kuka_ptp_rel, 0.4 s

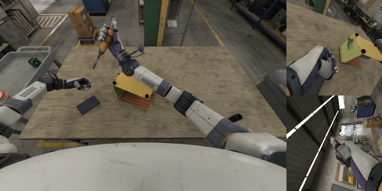R joints 49 -1 -59 73 57 25 104, 605 195 503, -7 67 74, 99 14 -3, 0, tips 67 94 79, 22 40 76, 5 35 71, -11 32 68, -29 43 74. L joints 35 59 -49 64 135 -63 -13, 529 350 157, -30 -83 -47, -95 20 25, 0, tips 18 -41 106, 19 -53 107, 7 -45 63, -10 -43 56, -22 -42 51. Torso joints 780. Base. Head 0 58. Camera 120 0 717, 53 0 -85, 0 -100 0

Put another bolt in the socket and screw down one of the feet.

R: PTP_REL {A1 2.39, A2 -0.63, A3 -0.92, A4 -3.28, A5 -0.32, A6 1.14, A7 2.48}
L: PTP_REL {A1 4.69, A2 -2.48, A3 -0.92, A4 -3.29, A5 5.96, A6 -7.76, A7 9.73}
SET_torso({t1 1.4})
